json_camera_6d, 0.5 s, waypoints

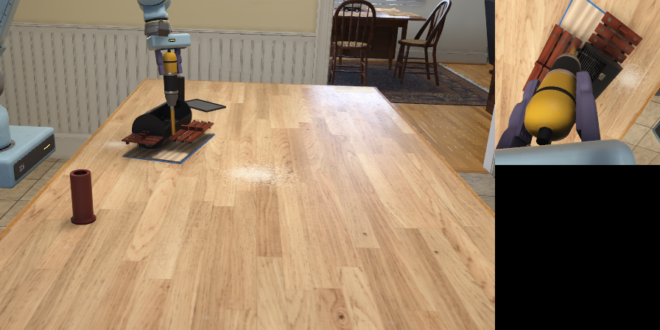R -213 -242 1447, 14 99 7, -87 15 -47, 36. Base. Camera 488, 3 -94 -34
{"arm": {"position": [-0.213, -0.242, 1.447], "rotation": [0.471, -0.003, -0.882, -0.872, 0.153, -0.466], "gripper": 0.036}, "base": [0.000, 0.000, 0.000]}

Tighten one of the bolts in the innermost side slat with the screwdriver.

{"arm": {"position": [-0.207, -0.235, 1.446], "rotation": [0.479, 0.033, -0.877, -0.871, 0.142, -0.470], "gripper": 0.000}, "base": [0.000, 0.000, 0.000]}
